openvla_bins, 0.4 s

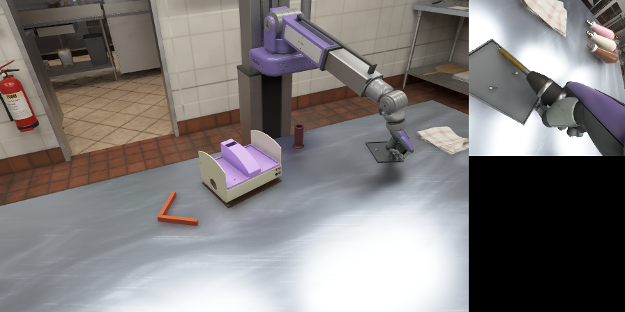R 575 21 1188, -35 85 40, 93 37 5, 0, tips 36 65 102, 19 31 76, 5 29 74, -8 26 68, -19 29 64. Base. Camera 711, -6 -84 -53

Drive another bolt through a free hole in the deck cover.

129 125 132 128 128 128 0 128 128 128 128 128 128 128 128 128 128 128 128 128 128 128 128 128 128
